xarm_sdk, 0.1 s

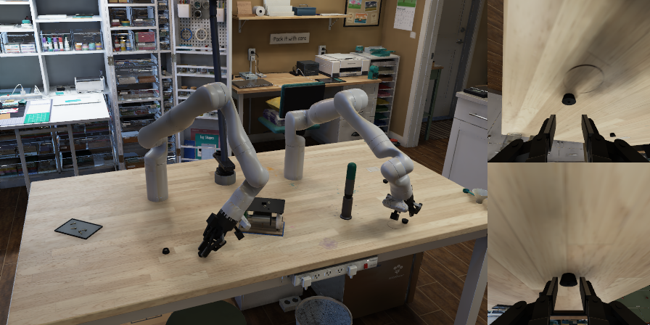R 546 -251 29, 0 -62 -79, 100 0 0, 32. L 609 538 65, -31 53 -79, -86 -52 -1, 38. Camera 1773 -578 891, -86 33 -39, 35 94 1
right.set_servo_cartesian([545.6, -250.9, 29.4, 179.9, 38.0, 90.0])
right.set_gripper_position(322)
left.set_servo_cartesian([609.1, 538.1, 65.3, -179.6, 37.7, -58.6])
left.set_gripper_position(375)

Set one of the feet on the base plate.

right.set_gripper_position(0)
